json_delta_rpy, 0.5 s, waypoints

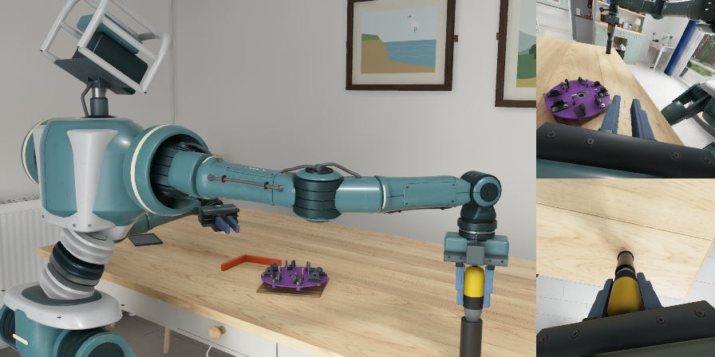R 365 -710 148, 1 1 -100, 41 -91 0, 36. L 473 54 145, -34 -92 -22, -94 34 0, 18. Base. Camera -736 -1209 543, 72 67 -14, 68 -73 0

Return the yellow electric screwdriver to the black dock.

{"right": {"position": {"x": -0.1, "y": 0.0, "z": 0.0}, "rotation": {"roll": 0.0, "pitch": -0.1, "yaw": 0.0}, "grip": 0.54}, "left": {"position": {"x": -0.1, "y": 0.1, "z": 0.1}}, "base": {"forward": 0.0, "left": -0.1, "turn_left": 0.0}}
